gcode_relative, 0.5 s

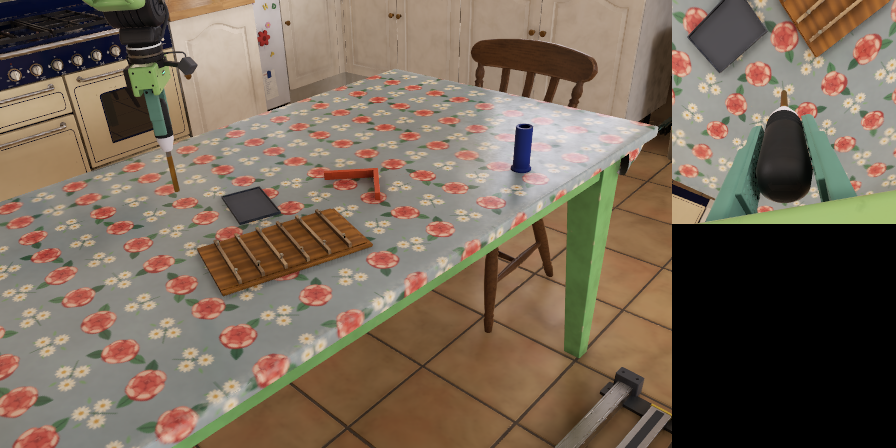R 1004 182 233, 0 0 -100, -95 -31 0, 36. Base. Camera 28 -458 633, 83 26 -50, 25 -96 -7

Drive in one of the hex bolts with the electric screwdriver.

G91 G1 X-54.7 Y-81.9 Z-30.7 A-0.2 B-0.1 C17.5 S0.0
